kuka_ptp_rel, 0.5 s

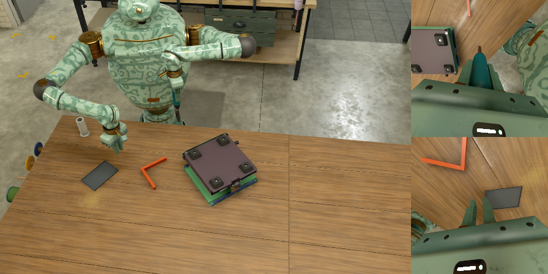R joints 93 37 -97 106 -126 98 -13, 466 -150 153, 0 1 -100, 79 -62 0, 15. L joints 120 38 -94 132 142 -104 48, 328 121 309, 0 0 -100, -98 -22 0, 31. Torso joints 312. Base. Camera 1582 165 1385, -68 4 -73, 9 100 -3

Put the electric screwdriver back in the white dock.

R: PTP_REL {A1 0.01, A2 -0.34, A3 -0.04, A4 -0.35, A5 0.03, A6 0.08, A7 -0.05}
L: PTP_REL {A1 -0.18, A2 0.37, A3 -0.01, A4 -0.04, A5 -0.09, A6 -0.09, A7 -0.33}
L: GRIP(21.4)
SET_base({forward -23.5, left -89.7, turn_left 0.15})
